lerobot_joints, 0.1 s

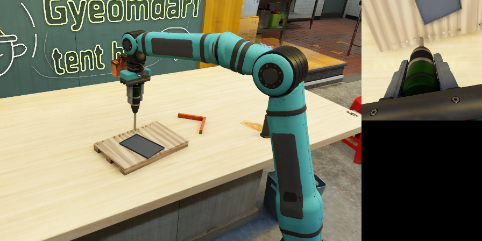R joints -14 14 85 0 80 7, 780 180 172, 1 1 -100, -11 99 1, 38. Base. Camera -257 784 725, 68 -56 -47, -60 -80 7
{"j1.pos": -14.0, "j2.pos": 14.2, "j3.pos": 85.4, "j4.pos": 0.3, "j5.pos": 79.8, "j6.pos": 7.5, "grip.pos": 34, "forward.pos": 0.0, "left.pos": 0.0, "turn_left.pos": 0.0}

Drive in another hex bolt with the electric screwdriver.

{"j1.pos": -14.1, "j2.pos": 14.4, "j3.pos": 86.2, "j4.pos": -0.4, "j5.pos": 79.2, "j6.pos": 7.8, "grip.pos": 20, "forward.pos": 0.0, "left.pos": -0.2, "turn_left.pos": 0.0}
